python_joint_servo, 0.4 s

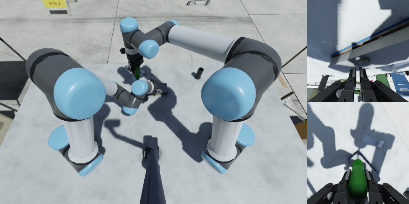R joints 40 22 84 107 90 -12, 463 93 204, 1 0 -100, 78 -62 0, 31. L joints 40 24 131 193 97 8, 426 -24 66, 54 -31 -78, 50 87 0, 7. Camera -96 -1 845, 46 -1 -89, -2 -100 0
right.servo_j([0.699, 0.389, 1.474, 1.871, 1.571, -0.203])
right.gripper.move(0.031)
left.servo_j([0.695, 0.427, 2.286, 3.372, 1.686, 0.137])
left.gripper.move(0.007)

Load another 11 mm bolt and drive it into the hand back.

right.servo_j([0.698, 0.388, 1.468, 1.864, 1.566, -0.203])
right.gripper.move(0.021)
left.servo_j([0.694, 0.442, 2.291, 3.393, 1.686, 0.136])
left.gripper.move(0.009)
